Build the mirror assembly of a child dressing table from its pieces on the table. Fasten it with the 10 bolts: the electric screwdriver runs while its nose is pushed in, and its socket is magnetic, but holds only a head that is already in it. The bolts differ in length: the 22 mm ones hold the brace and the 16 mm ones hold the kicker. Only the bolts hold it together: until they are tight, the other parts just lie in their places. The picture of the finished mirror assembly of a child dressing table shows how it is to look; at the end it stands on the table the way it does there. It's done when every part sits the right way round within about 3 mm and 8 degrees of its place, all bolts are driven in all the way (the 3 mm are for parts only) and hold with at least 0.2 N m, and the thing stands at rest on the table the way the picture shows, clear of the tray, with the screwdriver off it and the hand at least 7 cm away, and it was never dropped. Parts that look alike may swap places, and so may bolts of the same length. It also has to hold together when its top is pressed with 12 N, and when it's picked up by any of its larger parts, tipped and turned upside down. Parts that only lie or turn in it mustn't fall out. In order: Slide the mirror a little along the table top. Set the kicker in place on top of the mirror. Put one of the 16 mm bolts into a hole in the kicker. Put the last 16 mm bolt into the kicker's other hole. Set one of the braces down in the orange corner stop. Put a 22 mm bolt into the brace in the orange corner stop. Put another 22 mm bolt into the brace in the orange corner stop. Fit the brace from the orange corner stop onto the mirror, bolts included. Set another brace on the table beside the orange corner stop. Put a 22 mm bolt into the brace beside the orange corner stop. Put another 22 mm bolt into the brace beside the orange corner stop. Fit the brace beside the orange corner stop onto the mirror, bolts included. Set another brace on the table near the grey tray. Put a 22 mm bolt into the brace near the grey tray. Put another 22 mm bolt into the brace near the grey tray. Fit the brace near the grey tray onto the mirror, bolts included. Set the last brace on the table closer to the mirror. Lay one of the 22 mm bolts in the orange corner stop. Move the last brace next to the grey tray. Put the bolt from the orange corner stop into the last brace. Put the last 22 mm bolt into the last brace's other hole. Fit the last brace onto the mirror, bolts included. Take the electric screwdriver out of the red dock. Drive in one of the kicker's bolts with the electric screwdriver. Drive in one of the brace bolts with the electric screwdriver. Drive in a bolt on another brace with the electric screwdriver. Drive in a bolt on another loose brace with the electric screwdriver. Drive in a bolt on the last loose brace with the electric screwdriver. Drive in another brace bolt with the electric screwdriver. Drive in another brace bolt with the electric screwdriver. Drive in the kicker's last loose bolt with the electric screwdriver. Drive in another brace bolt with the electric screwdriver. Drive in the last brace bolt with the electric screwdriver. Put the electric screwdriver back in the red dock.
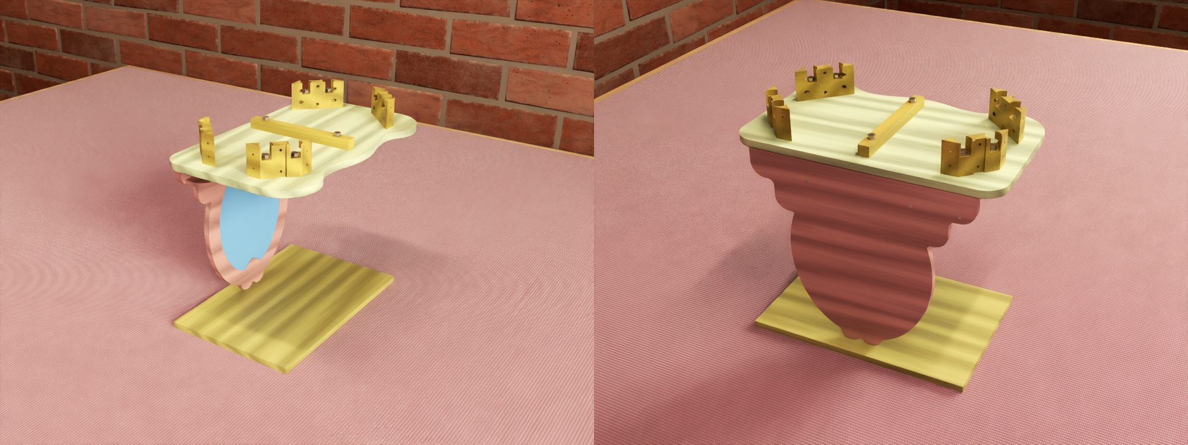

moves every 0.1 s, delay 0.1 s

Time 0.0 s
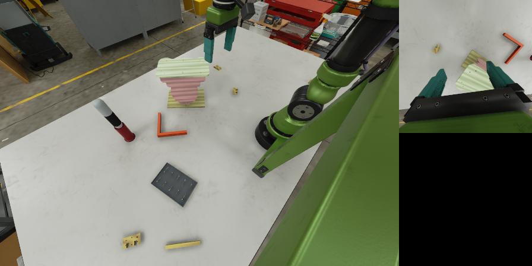C559 R515570373500600500429500429094e579504330

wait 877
R500500502499500501460
R501500506498500503460
R501502511494501507460
R500508515488503514500
R499512518485504520460
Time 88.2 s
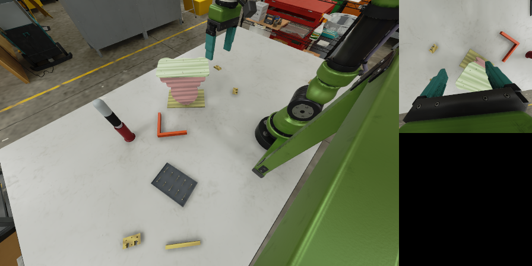C559 R515570376492599493429490430082e579504330

R498514520483504523460
R498515520482503524466
R498515521482503524500
R498513521483504524500
R498513521483504523500
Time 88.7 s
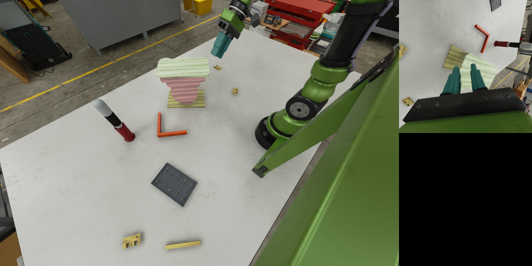C559 R515578387452580465440440447026e574505340

R498514521482504523500
R497514522482504524500
R497513522482504524500
R498514521482503524500
R499515520483503523500
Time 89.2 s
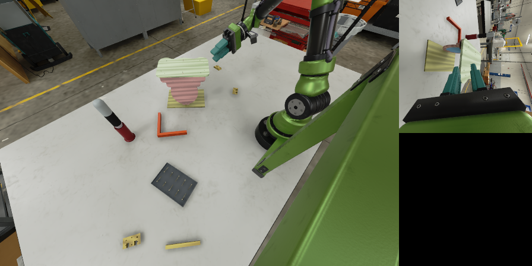C559 R513585399422537449471407477026e568515365

R499513518485504520500
R496510514488503516500
R492508507493502510500
R489506501496501505500
R489503497
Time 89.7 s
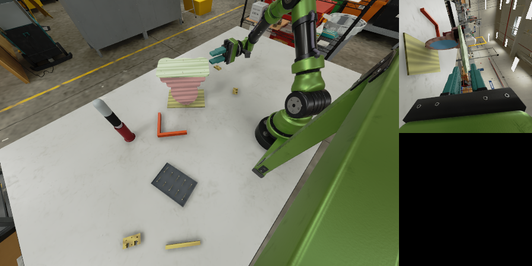C559 R511591406414501449500400499026e570532385

R492501496
R497500497
hold
hold
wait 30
R498500499
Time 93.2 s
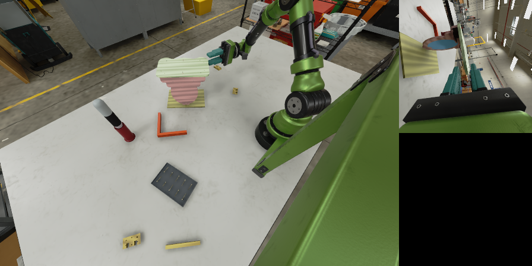C559 R508592405414500449500400500026e569532385

R495500497
R492500496
R491500495
R492500495
R493500496
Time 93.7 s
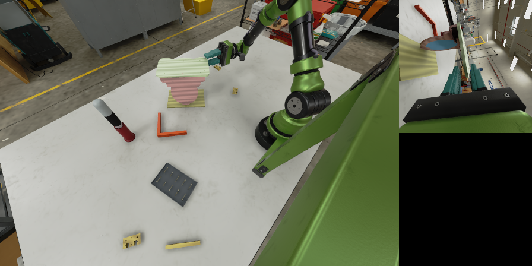C559 R505592403414500449500400500026e567532385

R495500498
hold
hold
R500500500500500500474
hold
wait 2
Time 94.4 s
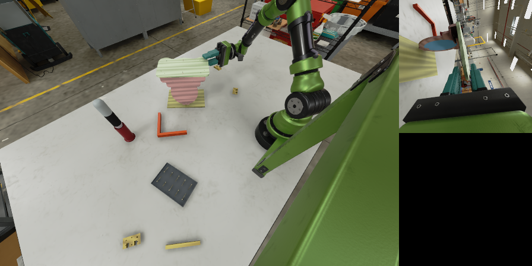C559 R503592402414500449500400500026e566532384

hold
hold
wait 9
R501499500
R501495500
R503492499
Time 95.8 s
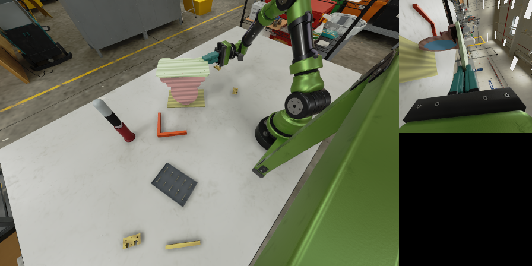C559 R503592402414500449500400500007e566532384

R506491499
R509494499
R512496499499500502500
R513499499
R511503499
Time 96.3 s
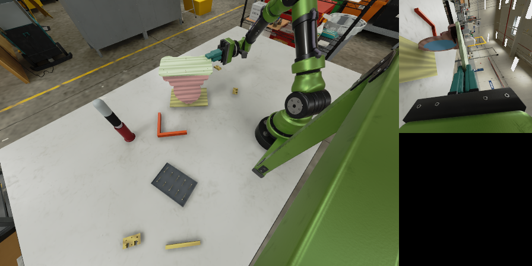C559 R507589401414501449499400499007e568529382

R507506499
R503507499
R501505499
R501502500
R500501500499500501500
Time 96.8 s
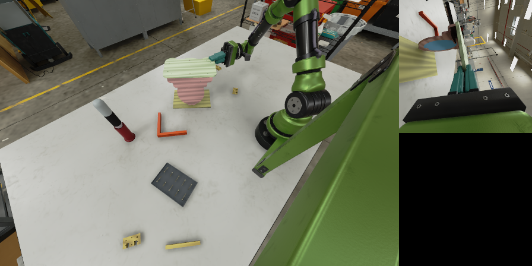C559 R511591401414500449500400500007e570530384

hold
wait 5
R500500499499499501519
R500501499500499500500
hold
R500501499500500500500
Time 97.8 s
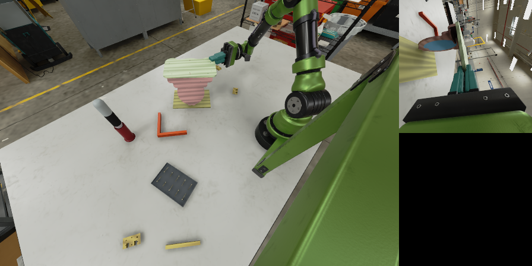C559 R511592401414500449500400500007e570530384

hold
hold
hold
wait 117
R502500502
R507500505
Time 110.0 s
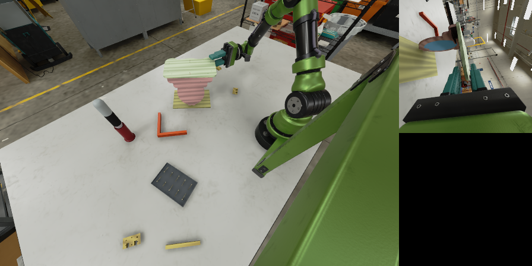C559 R511592401414500449500400500026e570531384

R512500508500500500503
R517500511
R521501510
R524502504500499498500
R523502493500497496495e508496497
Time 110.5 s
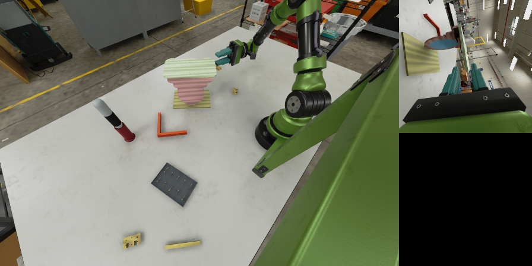C559 R519592405414500449500400500029e575532386

R519504477501494494500
R514507463502492492500
R509509454502490489505
R503509448503489487500
R499509446504488486500
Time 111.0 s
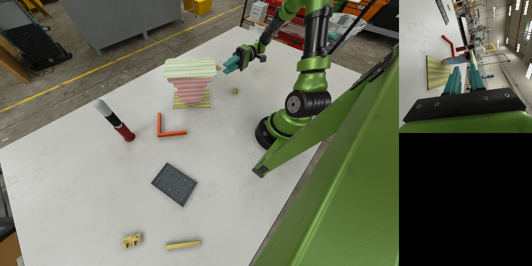C559 R527595389423514438485401496024e576525380

R497510447505488487500
R497509447506488487500
R498509446507488488500
R496509446508488488500
R494510447508488489500
